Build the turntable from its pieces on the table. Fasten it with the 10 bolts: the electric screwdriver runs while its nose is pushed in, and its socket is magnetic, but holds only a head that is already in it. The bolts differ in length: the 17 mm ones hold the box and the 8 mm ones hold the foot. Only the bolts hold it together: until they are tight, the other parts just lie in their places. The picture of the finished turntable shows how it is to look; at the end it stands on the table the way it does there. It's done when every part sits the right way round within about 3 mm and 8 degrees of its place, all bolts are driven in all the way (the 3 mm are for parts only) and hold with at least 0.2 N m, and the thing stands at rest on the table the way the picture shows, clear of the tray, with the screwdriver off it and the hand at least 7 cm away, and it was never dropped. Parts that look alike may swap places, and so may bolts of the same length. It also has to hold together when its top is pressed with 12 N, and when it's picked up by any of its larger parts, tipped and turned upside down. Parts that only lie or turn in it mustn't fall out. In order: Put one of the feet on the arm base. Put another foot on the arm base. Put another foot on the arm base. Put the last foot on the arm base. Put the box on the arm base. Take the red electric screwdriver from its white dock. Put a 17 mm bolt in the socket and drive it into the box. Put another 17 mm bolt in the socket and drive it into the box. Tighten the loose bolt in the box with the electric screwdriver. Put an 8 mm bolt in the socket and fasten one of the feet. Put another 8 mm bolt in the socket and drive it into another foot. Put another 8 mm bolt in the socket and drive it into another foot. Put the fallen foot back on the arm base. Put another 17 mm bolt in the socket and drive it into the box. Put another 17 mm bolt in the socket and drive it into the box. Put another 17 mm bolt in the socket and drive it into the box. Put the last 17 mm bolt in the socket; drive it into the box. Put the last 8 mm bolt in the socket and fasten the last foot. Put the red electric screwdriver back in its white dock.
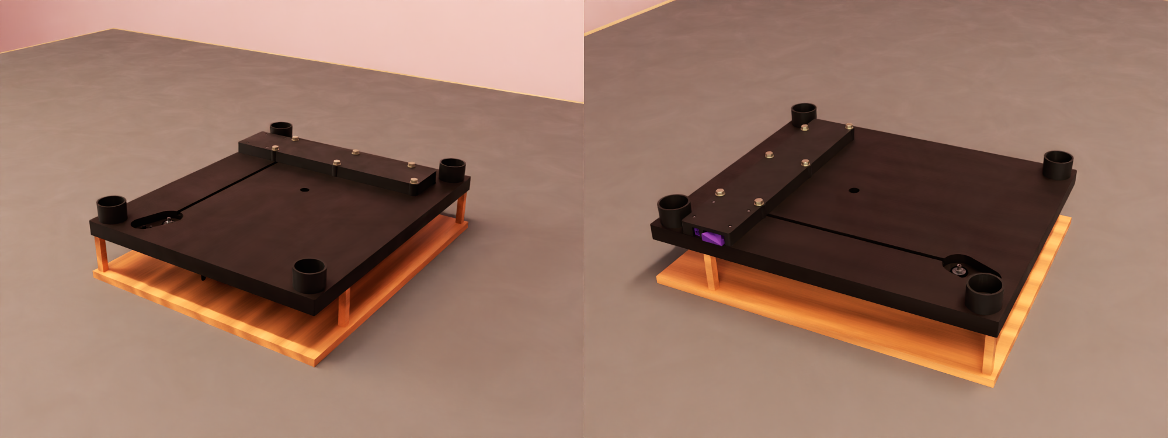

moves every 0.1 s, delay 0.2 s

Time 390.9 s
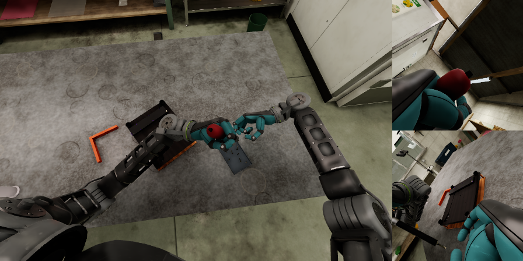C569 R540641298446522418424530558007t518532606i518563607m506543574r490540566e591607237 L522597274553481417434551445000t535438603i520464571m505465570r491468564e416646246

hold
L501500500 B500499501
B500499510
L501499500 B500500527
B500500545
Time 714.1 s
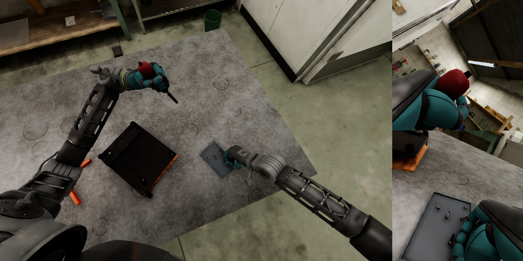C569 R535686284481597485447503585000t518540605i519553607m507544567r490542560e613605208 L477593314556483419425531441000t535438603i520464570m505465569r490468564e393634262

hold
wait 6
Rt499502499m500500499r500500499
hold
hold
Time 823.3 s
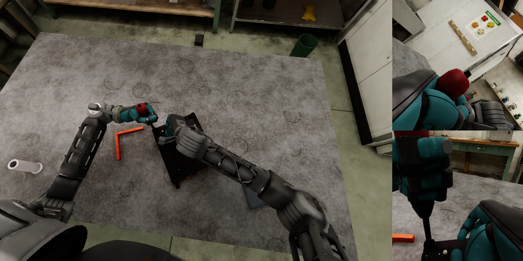C568 R470659312450587500501500600007t518532606i518563608m506543574r490540566e572620238 L466627303571496430430503429000t535438603i520464570m505465569r491469564e393636233

L500503500m500492489
L500502500
hold
Lr499490491
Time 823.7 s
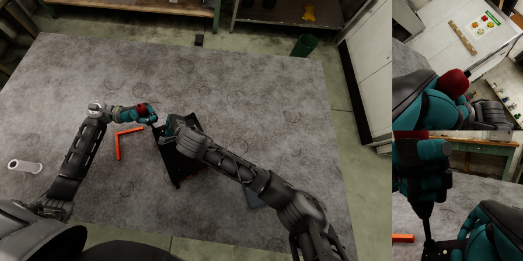C568 R470659312450587500501500600007t518532606i518563608m506543574r490540566e572620238 L466628303571496430430503429000t535438603i520464570m505465569r491468564e393636233

L501503500
hold
L500503500
L500503500
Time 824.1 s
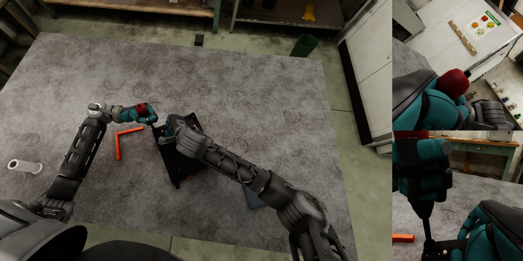C568 R470659312450587500501500600007t518532606i518563608m506543574r490540566e572620238 L466628303571496430430503429000t535438603i520464570m505465569r491468564e393636233

hold
hold
hold
L500503500r498490491
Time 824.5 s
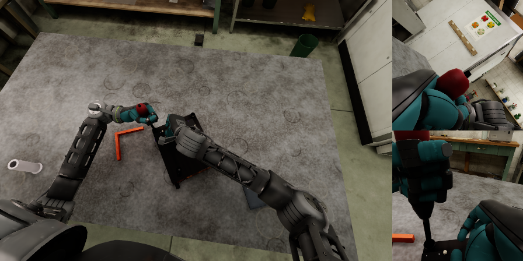C568 R470659312450587500501500600007t518532606i518563608m506543574r490540566e572620238 L466628303571496430430503429000t535438603i520464570m505465569r491468564e393636233

hold
hold
L500503500
hold
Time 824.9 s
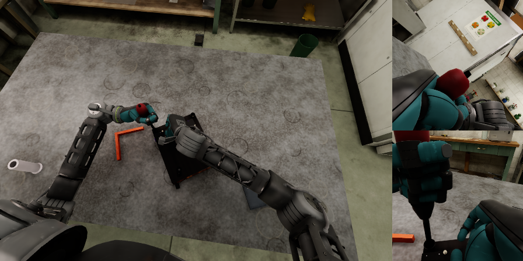C568 R470659312450587500501500600007t518532606i518563608m506543574r490540566e572620238 L466628303571496430430503429000t535438603i520464570m505465569r491469564e393636233

Lr499490491
hold
hold
L500503500
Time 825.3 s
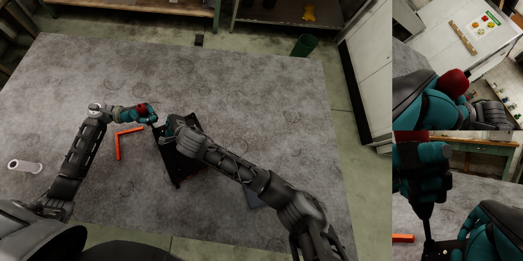C568 R470659312450587500501500600007t518532606i518563608m506543574r490540566e572620238 L466628303571495430430503429000t535438603i520464570m505465569r490469564e393636233

hold
hold
Lr500490491
L501503500
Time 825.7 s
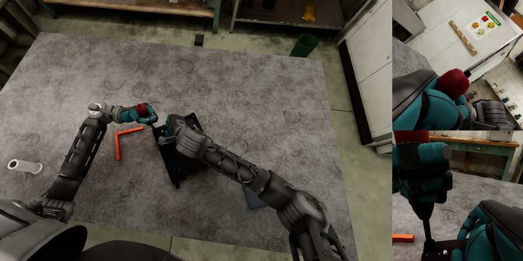C568 R470659312450587500501500600007t518532606i518563608m506543574r490540566e571620238 L466628304571496430430503429000t535438603i520464570m505465570r491468564e393636233

hold
Lm500492488
Lr499490490
L501503499
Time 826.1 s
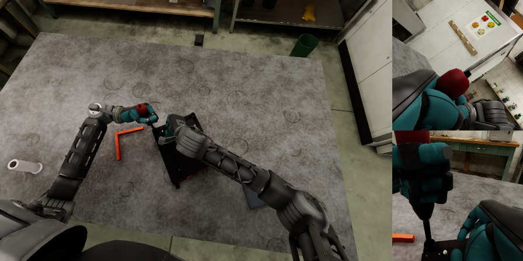C568 R470659312450587500501500600007t518532606i518563608m506543574r490540566e572620238 L466628304571496430430503429000t535438603i520464570m505465570r491468564e393636233

hold
L500503500
L499503500
hold
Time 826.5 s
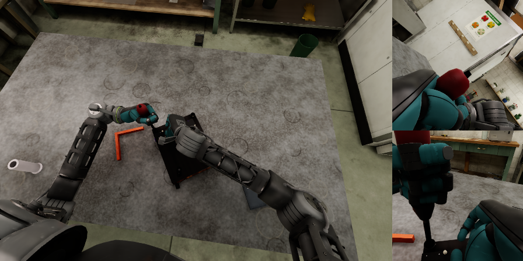C568 R470659312450587500501500600007t518532606i518563608m506543574r490540566e572620238 L467628303571496430430503429000t535438603i520464570m506465569r491468564e393636233

hold
hold
hold
L500504500
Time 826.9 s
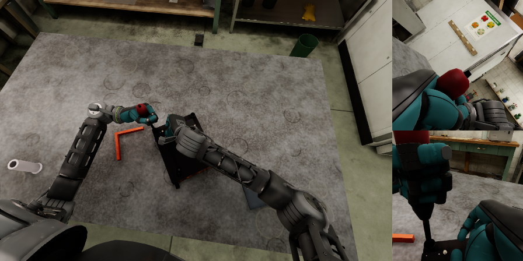C568 R470659312450587500501500600007t518532606i518563608m506543574r490540566e572620238 L466628303571496430430503429000t535438603i520464570m506465569r491468564e393636233

L500504501
hold
hold
Lr498490491
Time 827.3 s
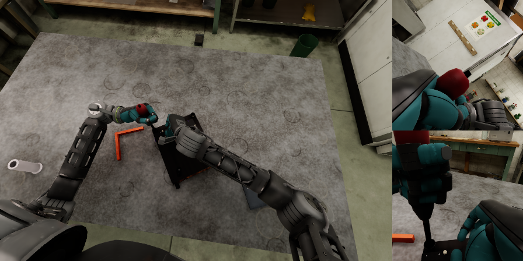C568 R470659312450587500501500600007t518532606i518563608m506543574r490540566e572620238 L466628303571496430430503429000t535438603i520464570m506465569r491469564e393636233

hold
hold
hold
hold
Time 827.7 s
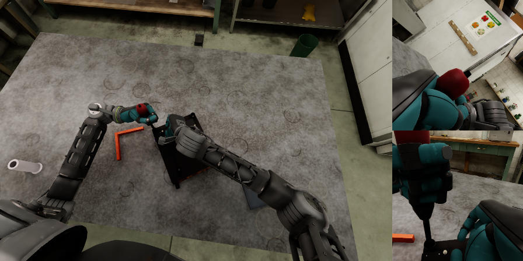C568 R470659312450587500501500600007t518532606i518563608m506543574r490540566e572620238 L466628304571496430430503429000t535438603i520464570m506465569r491468564e393636233

L500502500499499499500
L501499501500497499500
L501495502501497500500m499492488r499490490
L501492501501497500500
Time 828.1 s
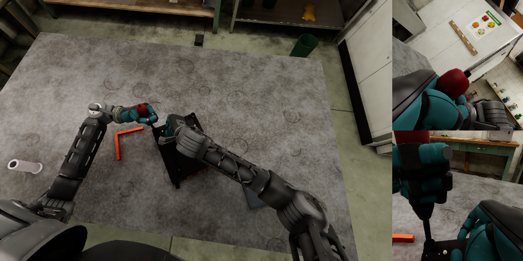C568 R470659312450587500501500600007t518532606i518563608m506543574r490540566e571620238 L466628304571496430430502428000t535438603i520464570m506465569r490468564e393636233

L500490501
L500492501501499500500
Lr500490491
hold
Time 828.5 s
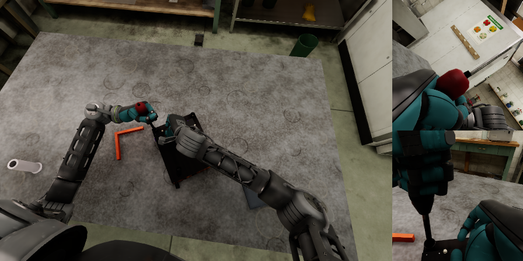C568 R470659311450587500501500600007t518532606i518563608m506543574r490540566e571619238 L467625304574496433433503426000t535438603i520464570m505465569r490469564e393636232

L500500500m500492489
hold
hold
hold
hold
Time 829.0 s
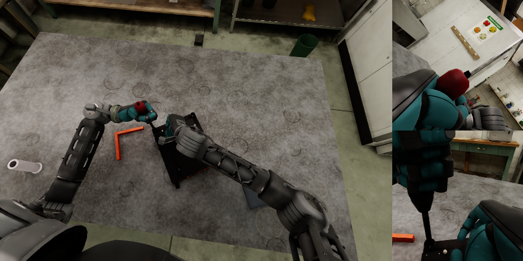C568 R470659311450587500501500600007t518532606i518563608m506543574r490540566e571619238 L467625304574496433433503425000t535438603i520464570m505465569r491468564e392636232

hold
hold
Lm501492489
hold
hold
hold
Lm500492489
hold
hold
hold
hold
hold
hold
hold
Lm499492489
hold
hold
Lr499490491
hold
hold
Li502491486
Lm500492489
hold
hold
hold
hold
hold
hold
hold
hold
Lm501492489
hold
hold
hold
hold
hold
Lm500491489
Li501491485
hold
Lm499492489
hold
hold
hold
hold
hold
hold
Li501490486
Lm500492489
Lr499490490
hold
hold
hold
hold
hold
Lm501492489
hold
hold
hold
hold
Li502490486
hold
Lm500492489r500490491
hold
hold
hold
hold
Lm499492489r499490491
hold
hold
hold
hold
Li501490486
hold
Lm500492489
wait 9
Lm501492489
hold
hold
hold
Lm500492489
hold
Li502490486
hold
hold
hold
hold
hold
R500499500 L500498500
R503495500 L500494500m499492489
R506490499 L501487501i501490486
R509485499 L503473503501501499500
R511479500 L506461505502502497500
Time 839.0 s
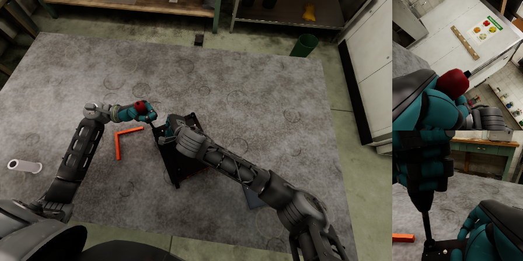C568 R470658311450587500501500600007t518532606i518563608m506543574r490540566e572619238 L467624304574496433433503425000t535438603i520464570m506465569r491468564e392636232

R514472499 L512457510503505493500
R514467496e516486503 L518459516504508488500m500492489
R513469496 L521461518505510486500
R510475498 L521463517505510486500
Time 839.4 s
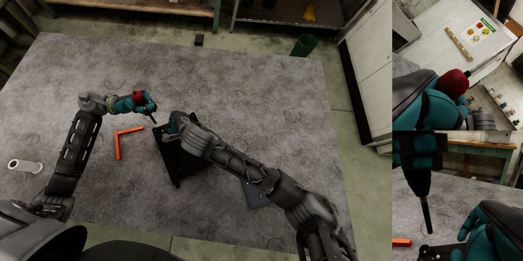C568 R475649311450587500501500600007t518532606i518563608m506543574r490540566e577617238 L470610306572494431431508428000t535438603i520464570m505465569r491468564e393636238

R505486498 L516470513504508488500
L511477509502506491500
L506488504501503495500
L502496501
